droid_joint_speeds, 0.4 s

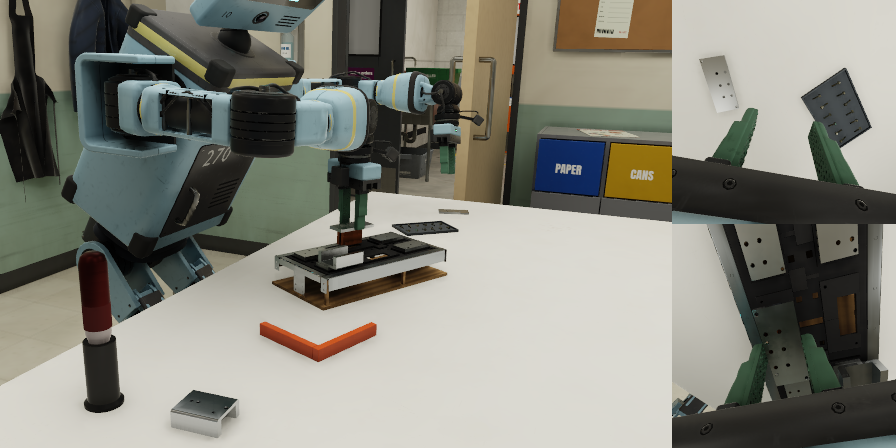R joints 118 22 -91 112 -92 89 29, 419 -42 114, -1 -1 -100, 88 -48 0, 36. L joints 116 82 -85 90 -82 83 5, 482 524 139, 12 -17 -98, -6 -98 17, 53. Torso joints 368. Base. Camera 851 -1163 422, -37 89 -25, 92 39 2

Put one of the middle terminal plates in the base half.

[-0.01, 0.00, -0.01, 0.00, -0.01, -0.01, 0.00, 1.00, -0.08, -0.17, -0.17, -0.48, -0.20, -0.01, 0.29, 0.52, 0.006, 0.000, 0.000, 0.000]
